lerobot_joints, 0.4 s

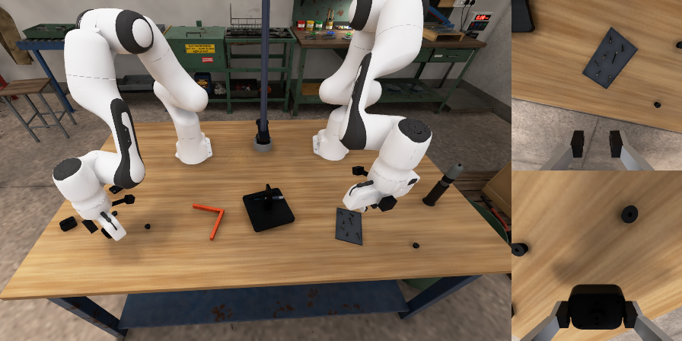R joints -35 22 10 135 -9 24 24, 527 -567 73, 1 -1 -100, 66 75 0, 54. L joints 7 6 2 132 0 43 24, 575 276 208, -1 0 -100, -25 97 0, 28. Camera 991 -105 770, -72 5 -69, 6 100 1
{"right_j1.pos": -34.9, "right_j2.pos": 21.7, "right_j3.pos": 9.9, "right_j4.pos": 134.8, "right_j5.pos": -9.3, "right_j6.pos": 23.8, "right_j7.pos": 24.2, "right_grip.pos": 67, "left_j1.pos": 6.9, "left_j2.pos": 5.6, "left_j3.pos": 2.3, "left_j4.pos": 131.5, "left_j5.pos": -0.2, "left_j6.pos": 43.1, "left_j7.pos": 23.8, "left_grip.pos": 35}

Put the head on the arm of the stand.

{"right_j1.pos": -37.6, "right_j2.pos": 11.9, "right_j3.pos": 21.1, "right_j4.pos": 143.4, "right_j5.pos": -9.0, "right_j6.pos": 26.0, "right_j7.pos": -4.6, "right_grip.pos": 61, "left_j1.pos": 6.1, "left_j2.pos": 11.4, "left_j3.pos": 0.0, "left_j4.pos": 138.8, "left_j5.pos": -0.4, "left_j6.pos": 29.9, "left_j7.pos": 32.9, "left_grip.pos": 21}
